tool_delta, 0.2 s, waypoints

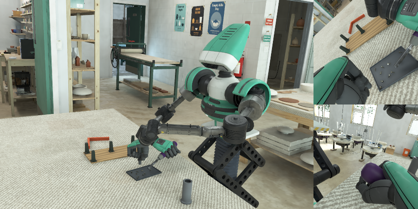R 137 640 1396, 60 79 6, 58 -39 -71, 0, tips 35 62 104, 20 35 72, 5 36 68, -9 32 63, -22 31 60. L -48 590 1211, 0 100 -1, 60 -1 -80, 0, tips 21 -44 81, 17 -48 124, 6 -43 74, -10 -40 66, -22 -39 60. Base. Camera 686, 1 25 97, 100 -5 0

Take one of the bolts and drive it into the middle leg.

R532496520498498505500t499503498i502510483m500509487r500511490l501508488 L500500499500500500500t500500500i500499501m500500500r500500500 B500500500
